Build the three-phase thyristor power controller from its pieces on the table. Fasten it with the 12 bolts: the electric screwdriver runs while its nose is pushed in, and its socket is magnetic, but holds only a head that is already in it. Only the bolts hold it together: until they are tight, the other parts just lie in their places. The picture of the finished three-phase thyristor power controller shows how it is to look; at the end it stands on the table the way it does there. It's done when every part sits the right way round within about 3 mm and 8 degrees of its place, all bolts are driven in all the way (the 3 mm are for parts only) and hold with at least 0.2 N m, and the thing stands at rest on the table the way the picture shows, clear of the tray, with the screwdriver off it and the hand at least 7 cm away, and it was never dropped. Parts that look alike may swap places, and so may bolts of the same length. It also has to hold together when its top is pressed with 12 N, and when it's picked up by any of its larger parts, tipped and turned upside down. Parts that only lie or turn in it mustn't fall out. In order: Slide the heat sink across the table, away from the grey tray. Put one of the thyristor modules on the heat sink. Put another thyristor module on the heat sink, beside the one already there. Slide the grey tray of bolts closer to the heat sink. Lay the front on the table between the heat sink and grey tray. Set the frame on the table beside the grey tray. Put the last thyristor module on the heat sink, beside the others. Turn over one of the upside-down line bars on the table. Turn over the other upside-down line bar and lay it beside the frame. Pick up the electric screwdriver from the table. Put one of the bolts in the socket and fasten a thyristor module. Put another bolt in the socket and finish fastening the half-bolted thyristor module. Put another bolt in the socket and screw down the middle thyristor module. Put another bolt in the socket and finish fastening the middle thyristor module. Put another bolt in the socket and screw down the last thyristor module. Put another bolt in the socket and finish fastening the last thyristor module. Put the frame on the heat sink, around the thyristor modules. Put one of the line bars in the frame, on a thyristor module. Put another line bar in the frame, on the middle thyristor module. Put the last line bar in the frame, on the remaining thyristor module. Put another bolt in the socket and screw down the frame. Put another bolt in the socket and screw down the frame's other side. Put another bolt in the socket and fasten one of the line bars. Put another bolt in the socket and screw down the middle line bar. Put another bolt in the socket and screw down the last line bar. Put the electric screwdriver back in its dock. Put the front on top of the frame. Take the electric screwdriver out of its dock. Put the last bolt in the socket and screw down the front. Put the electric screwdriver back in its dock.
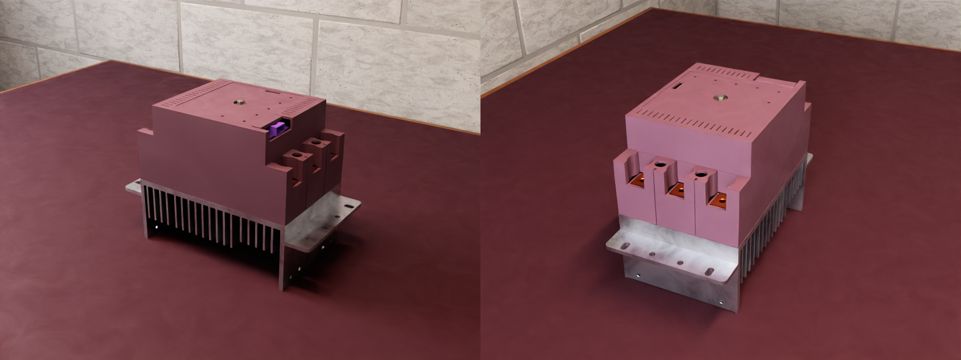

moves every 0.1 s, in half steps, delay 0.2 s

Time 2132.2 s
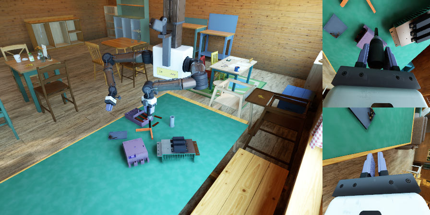C532 R387723592488560421464423447012e376643689 L479683528500600500579500438037e559622523

hold
R500500500
hold
hold
hold
hold
